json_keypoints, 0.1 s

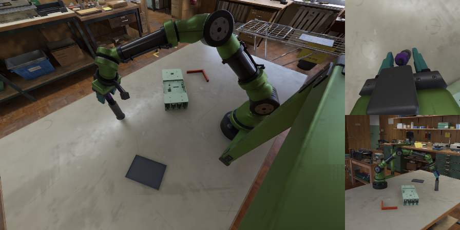R 502 396 165, 46 21 -86, 35 -94 -4, 54. Camera 31 449 536, 41 -41 -81, -71 -71 0
{"arm": {"points": [445.8, 370.3, 268.3, 488.6, 430.0, 166.6, 514.4, 361.1, 163.6]}}

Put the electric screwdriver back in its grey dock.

{"arm": {"points": [435.8, 364.7, 293.0, 478.6, 424.4, 191.2, 504.4, 355.5, 188.2]}}
